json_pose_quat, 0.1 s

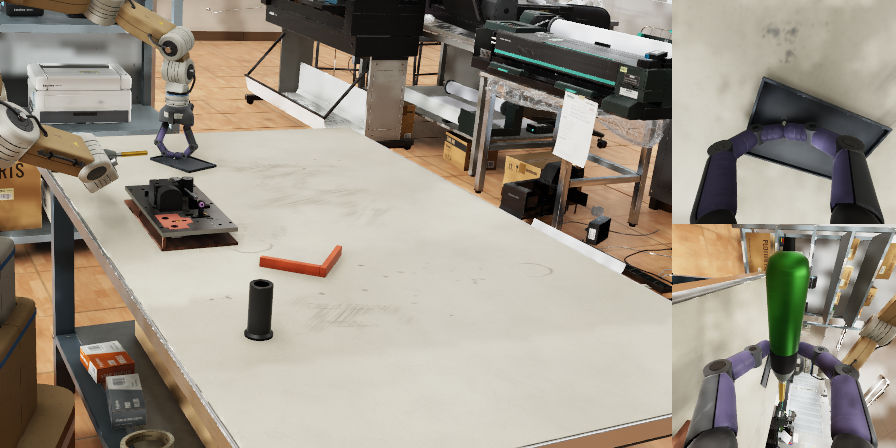R 302 121 850, -26 95 -15, -8 14 99, 27, tips 0 -22 145, 0 22 146. L 447 459 761, -1 0 -100, 96 -28 -1, 0, tips 0 7 129, 0 -7 129. Base. Camera 753 -1971 1457, 5 94 -33, 100 -2 8
{"right": {"position": [0.302, 0.121, 0.850], "rotation": [0.074, 0.115, -0.750, -0.647], "gripper": 0.027, "thumb": [0.000, -0.022, 0.145], "index": [0.000, 0.022, 0.146]}, "left": {"position": [0.447, 0.459, 0.761], "rotation": [0.004, -0.801, -0.598, 0.002], "gripper": 0.000, "thumb": [0.000, 0.007, 0.129], "index": [0.000, -0.007, 0.129]}, "base": [0.000, 0.000, 0.000]}

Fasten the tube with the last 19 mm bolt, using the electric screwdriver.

{"right": {"position": [0.302, 0.121, 0.851], "gripper": 0.012, "thumb": [0.000, 0.007, 0.132], "index": [0.000, -0.017, 0.125]}, "left": {"position": [0.446, 0.459, 0.766], "rotation": [0.004, -0.801, -0.599, 0.003], "thumb": [0.000, 0.004, 0.128], "index": [0.000, -0.003, 0.128]}}
